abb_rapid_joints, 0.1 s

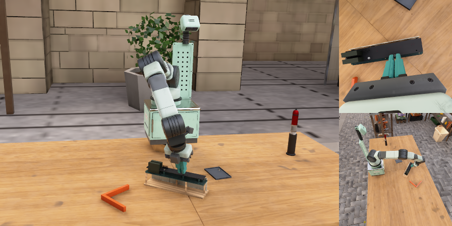R joints 24 69 30 67 -16 72 38, 526 -65 108, -35 26 -90, 59 81 0, 6. Camera 1820 -398 693, -94 20 -26, 20 98 3
MoveAbsJ [24.0,69.0,30.1,67.2,-16.0,72.1,38.0], vmax, fine, tool0;
g_MoveTo 6.1;

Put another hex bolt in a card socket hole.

MoveAbsJ [24.0,69.1,29.9,68.8,-16.0,70.6,38.3], vmax, fine, tool0;
g_MoveTo 0.1;
